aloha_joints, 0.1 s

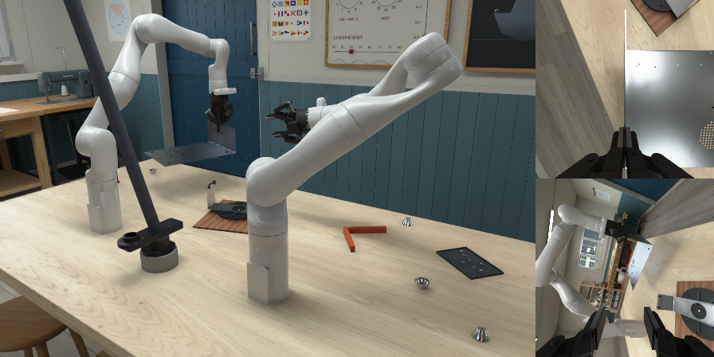R joints -49 56 -71 115 -44 39 44, 441 -74 316, -1 98 -21, 24 -20 -95, 50. L joints -3 38 -2 65 1 76 111, 627 344 233, 0 0 -100, -94 34 0, 0. Camera -679 -907 599, 75 58 -31, 61 -79 -2
[-0.045, 0.670, -0.035, 1.139, 0.025, 1.331, 1.932, 0.01, -0.861, 0.974, -1.238, 2.003, -0.767, 0.683, 0.775, 0.59]

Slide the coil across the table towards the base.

[-0.037, 0.685, -0.030, 1.104, 0.031, 1.372, 1.928, 0.00, -0.882, 1.085, -1.251, 2.017, -0.856, 0.711, 0.746, 0.53]
